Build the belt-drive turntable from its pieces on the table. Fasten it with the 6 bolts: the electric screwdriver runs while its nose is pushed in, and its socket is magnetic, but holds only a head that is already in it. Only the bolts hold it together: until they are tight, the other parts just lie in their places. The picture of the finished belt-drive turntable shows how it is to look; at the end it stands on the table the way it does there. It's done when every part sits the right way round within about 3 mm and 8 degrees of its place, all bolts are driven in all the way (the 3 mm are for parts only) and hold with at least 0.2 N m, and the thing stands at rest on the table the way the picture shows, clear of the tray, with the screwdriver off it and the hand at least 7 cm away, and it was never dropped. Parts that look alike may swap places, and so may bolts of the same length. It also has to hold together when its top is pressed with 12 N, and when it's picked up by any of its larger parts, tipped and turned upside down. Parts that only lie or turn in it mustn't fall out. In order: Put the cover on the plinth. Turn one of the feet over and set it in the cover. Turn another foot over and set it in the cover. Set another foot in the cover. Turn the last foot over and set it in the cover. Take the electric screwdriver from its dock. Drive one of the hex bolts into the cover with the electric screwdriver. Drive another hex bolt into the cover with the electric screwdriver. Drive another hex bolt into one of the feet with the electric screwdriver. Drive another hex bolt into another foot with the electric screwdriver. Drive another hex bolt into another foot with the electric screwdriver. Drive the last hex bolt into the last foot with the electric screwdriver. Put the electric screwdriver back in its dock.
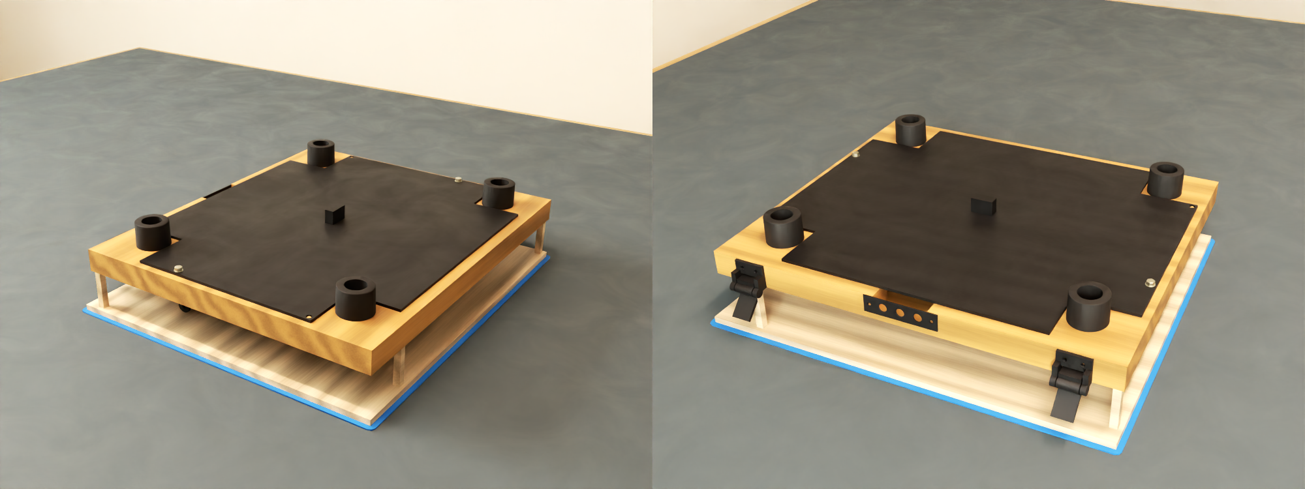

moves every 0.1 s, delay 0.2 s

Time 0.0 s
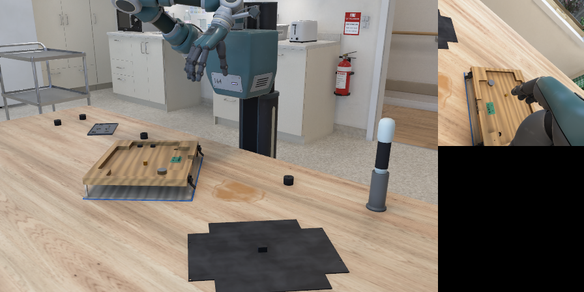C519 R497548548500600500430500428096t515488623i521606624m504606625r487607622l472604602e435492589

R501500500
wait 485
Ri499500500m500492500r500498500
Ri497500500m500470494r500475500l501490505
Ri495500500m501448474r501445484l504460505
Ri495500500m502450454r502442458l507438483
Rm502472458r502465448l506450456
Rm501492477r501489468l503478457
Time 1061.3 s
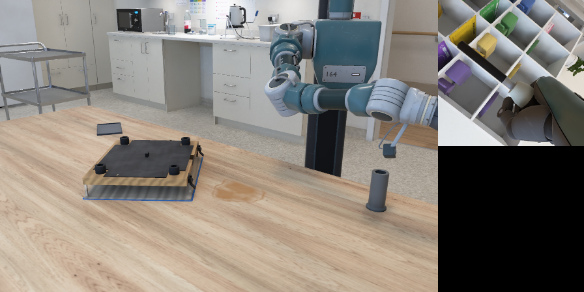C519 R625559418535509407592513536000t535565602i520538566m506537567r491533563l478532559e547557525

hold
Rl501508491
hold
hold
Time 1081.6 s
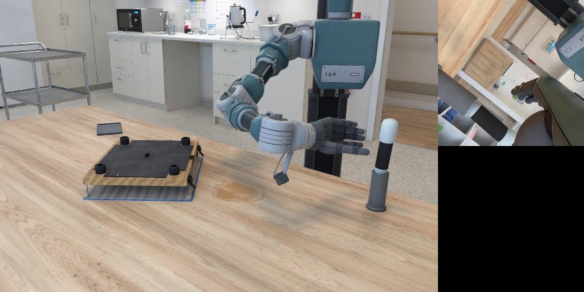C519 R584580477596509475523514596096t515488623i521606624m504606625r488607622l472604603e515570544

hold
hold
hold
hold
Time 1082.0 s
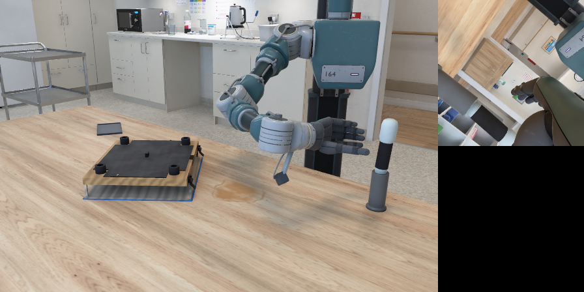C519 R584580477596509475523514596096t515488623i521606624m504606625r488607622l472604603e515570544

hold
hold
hold
hold
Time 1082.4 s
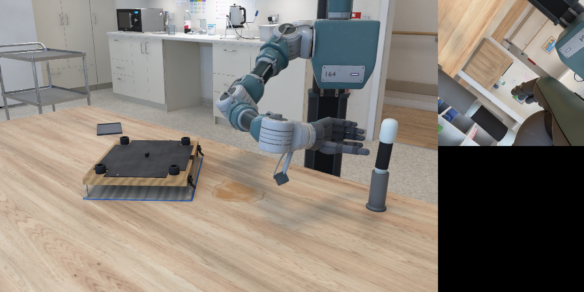C519 R584580477596509475523514596096t515488623i521606624m504606625r488607622l472604603e515570544

done
